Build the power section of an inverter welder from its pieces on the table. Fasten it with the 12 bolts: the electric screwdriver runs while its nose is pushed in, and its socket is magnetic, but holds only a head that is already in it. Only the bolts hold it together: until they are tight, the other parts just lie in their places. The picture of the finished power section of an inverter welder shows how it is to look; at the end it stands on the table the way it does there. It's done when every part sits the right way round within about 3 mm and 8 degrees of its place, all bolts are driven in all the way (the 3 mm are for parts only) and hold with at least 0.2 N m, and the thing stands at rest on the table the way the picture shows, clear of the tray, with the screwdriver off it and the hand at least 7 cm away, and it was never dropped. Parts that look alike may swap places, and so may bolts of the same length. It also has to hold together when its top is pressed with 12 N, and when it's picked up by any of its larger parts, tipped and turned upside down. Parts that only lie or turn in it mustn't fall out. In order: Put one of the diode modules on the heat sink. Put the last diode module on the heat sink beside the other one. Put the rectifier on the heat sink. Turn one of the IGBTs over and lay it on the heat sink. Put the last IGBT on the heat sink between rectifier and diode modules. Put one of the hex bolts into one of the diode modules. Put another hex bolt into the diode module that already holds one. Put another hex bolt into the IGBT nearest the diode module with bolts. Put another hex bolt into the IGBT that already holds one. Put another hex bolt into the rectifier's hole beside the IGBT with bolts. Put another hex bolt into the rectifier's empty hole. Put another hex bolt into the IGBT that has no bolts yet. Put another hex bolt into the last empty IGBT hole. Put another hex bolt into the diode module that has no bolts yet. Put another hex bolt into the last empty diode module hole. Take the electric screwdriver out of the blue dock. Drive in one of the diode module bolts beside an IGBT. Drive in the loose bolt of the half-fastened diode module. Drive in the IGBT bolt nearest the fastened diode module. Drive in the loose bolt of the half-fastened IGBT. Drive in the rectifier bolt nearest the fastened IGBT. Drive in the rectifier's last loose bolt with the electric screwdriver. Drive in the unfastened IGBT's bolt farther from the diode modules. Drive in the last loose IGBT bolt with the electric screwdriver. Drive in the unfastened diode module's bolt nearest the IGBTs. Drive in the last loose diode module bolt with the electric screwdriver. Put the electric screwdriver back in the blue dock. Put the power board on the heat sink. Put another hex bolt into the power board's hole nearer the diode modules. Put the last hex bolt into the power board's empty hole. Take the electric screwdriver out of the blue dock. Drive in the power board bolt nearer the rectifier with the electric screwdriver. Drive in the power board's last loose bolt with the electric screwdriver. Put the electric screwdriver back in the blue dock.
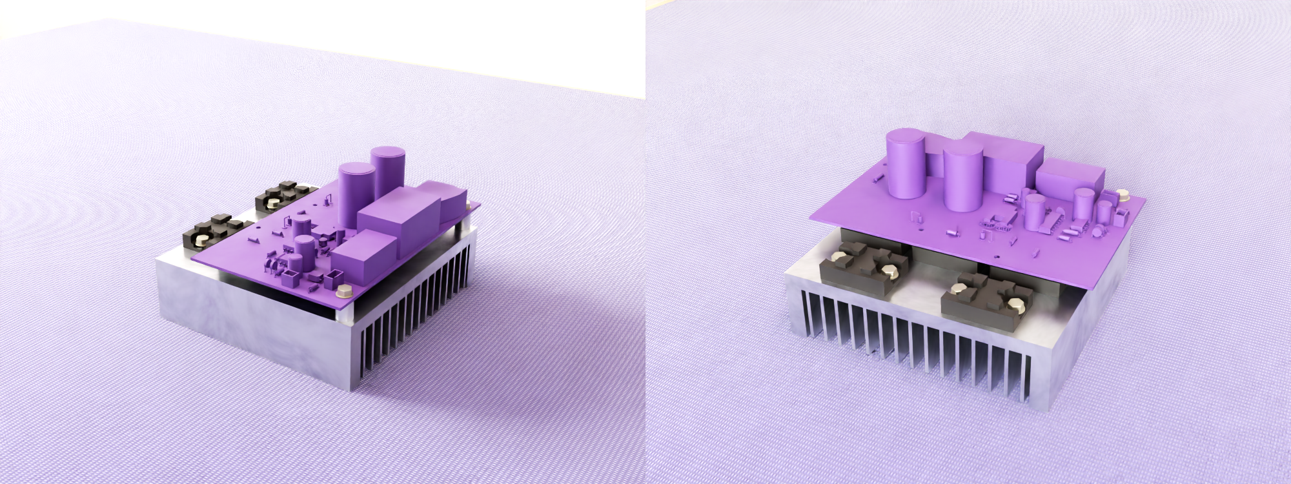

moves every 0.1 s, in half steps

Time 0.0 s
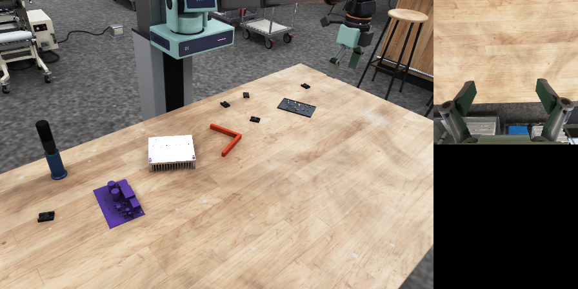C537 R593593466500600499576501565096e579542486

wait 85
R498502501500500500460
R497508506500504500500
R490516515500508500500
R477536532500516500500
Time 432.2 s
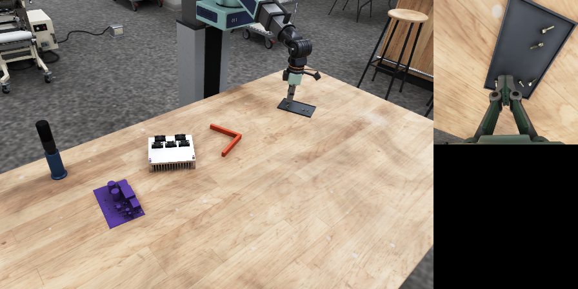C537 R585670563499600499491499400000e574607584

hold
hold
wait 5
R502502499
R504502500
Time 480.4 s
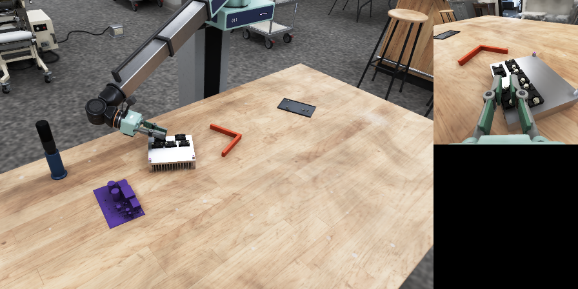C537 R459660475596525488487500401013e415639503

hold
hold
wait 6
R500494500
R500484500
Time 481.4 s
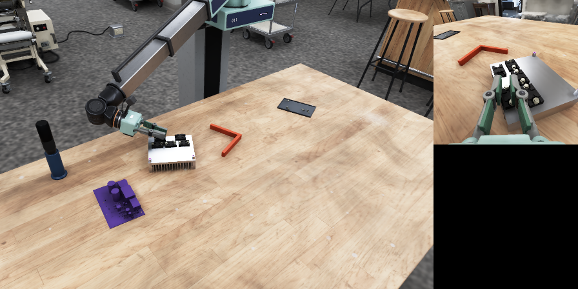C537 R459660475596525488487500401013e415639503

R507468505501500502500
R521456513501500506500
R546456529502500512500
R574468550505500520500
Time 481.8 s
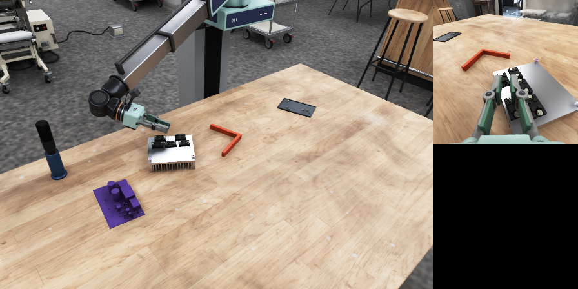C537 R461654477595528488487500401013e418632505

R595482566508500526500
R609490574508500530500
R612496577507500533500
R616500579508500535500
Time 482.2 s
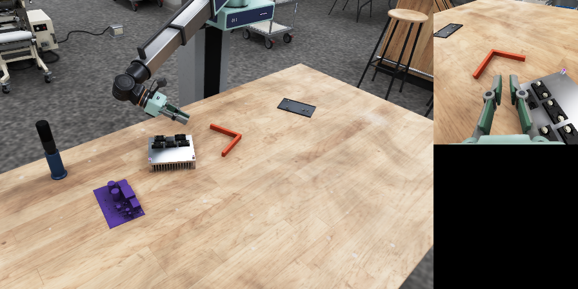C537 R479652489589544489487502401013e435622516

R617500581508500535500
R616500579510500534500
R614500580510500534500
R614500580510500534500
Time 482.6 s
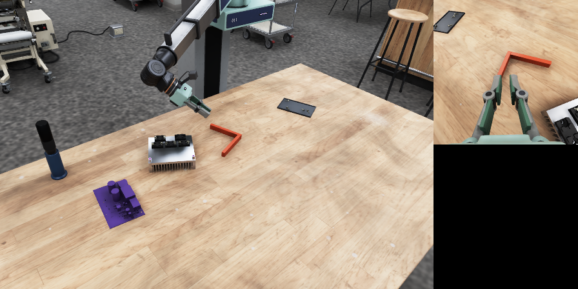C537 R497652502579560492487504401013e457614528

R617502581508498535500
R621502583508498535500
R621502583508498535500
R619500584509498532500
